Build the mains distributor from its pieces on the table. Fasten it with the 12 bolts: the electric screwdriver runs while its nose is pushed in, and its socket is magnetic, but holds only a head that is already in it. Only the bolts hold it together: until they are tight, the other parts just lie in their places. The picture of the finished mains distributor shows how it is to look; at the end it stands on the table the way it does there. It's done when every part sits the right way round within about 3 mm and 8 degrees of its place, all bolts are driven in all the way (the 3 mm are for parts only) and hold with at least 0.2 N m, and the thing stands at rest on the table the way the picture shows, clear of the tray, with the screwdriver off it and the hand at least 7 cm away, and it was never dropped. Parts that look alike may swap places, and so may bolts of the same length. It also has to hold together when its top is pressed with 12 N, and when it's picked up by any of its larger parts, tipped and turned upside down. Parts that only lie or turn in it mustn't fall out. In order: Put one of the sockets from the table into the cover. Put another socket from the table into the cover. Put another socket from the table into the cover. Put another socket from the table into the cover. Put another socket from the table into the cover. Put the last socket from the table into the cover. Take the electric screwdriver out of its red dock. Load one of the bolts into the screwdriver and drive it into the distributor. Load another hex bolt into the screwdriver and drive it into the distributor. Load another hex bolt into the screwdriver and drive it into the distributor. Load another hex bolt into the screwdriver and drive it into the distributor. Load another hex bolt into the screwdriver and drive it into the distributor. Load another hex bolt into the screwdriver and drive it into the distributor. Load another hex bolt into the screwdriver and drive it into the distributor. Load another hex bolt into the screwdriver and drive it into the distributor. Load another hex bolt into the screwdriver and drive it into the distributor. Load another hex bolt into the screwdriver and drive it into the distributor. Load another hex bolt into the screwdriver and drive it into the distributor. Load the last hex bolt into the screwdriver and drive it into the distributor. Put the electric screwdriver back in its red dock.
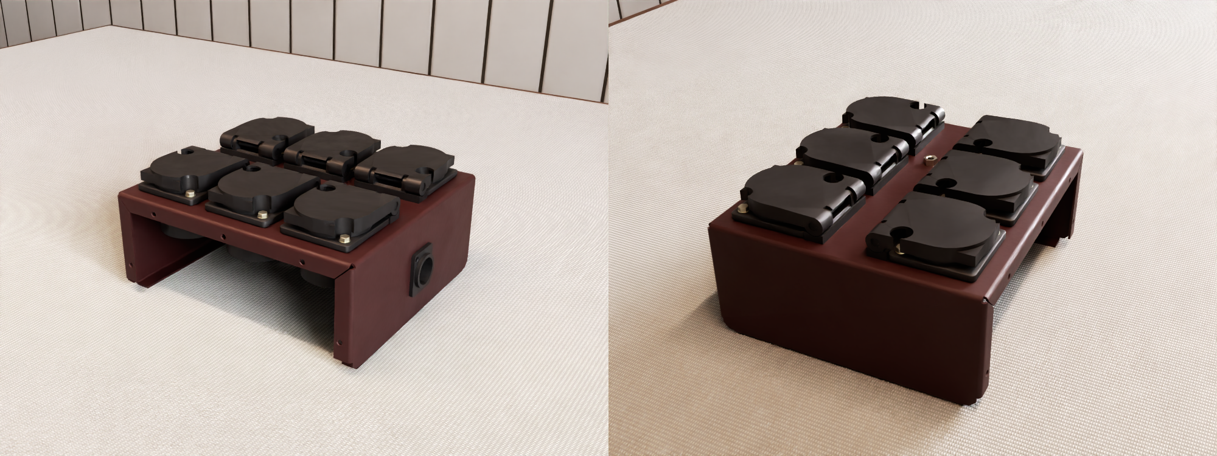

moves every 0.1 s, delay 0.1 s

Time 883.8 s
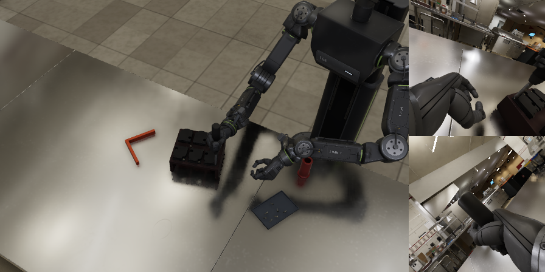C550 R511771469509495401401487492000t530553586i517530559m505529559r493525556l482524554e560791581 L542804473424553537533483593003t515472591i515449592m505463562r492466555l483468550e659774473

R500504501
Rt499502499i501508488r498512487
Rt499503499
R499504502
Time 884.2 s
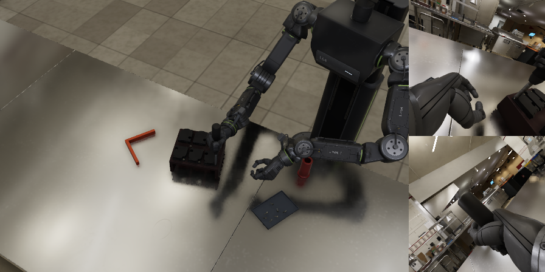C550 R511771469509495400401487492000t530553586i516530560m505529559r492525556l482524554e560791581 L542804473424553537533483593003t515472591i515449592m505463562r492466555l483468550e659774473

Rt499503498
R498505502t499504498
Rm499509489
Rt498504498
